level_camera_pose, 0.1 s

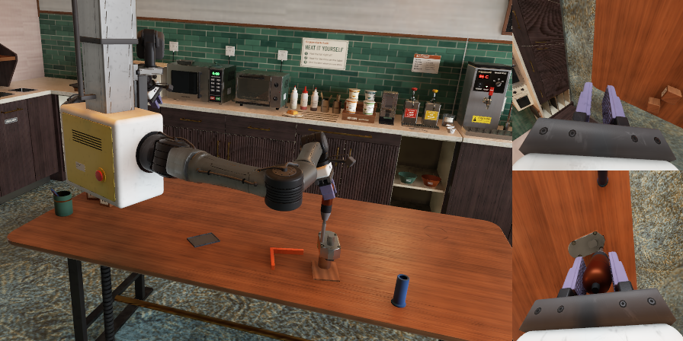R 276 532 1344, 37 92 -11, -27 0 -96, 36. L -441 398 2019, 22 82 53, -31 57 -76, 20. Base. Camera 867, 2 33 94, 100 -6 0
R569633586537592489473500404036 L390599755522582553469557424020 B500500500

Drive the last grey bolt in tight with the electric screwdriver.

R570627587537593492480500402026
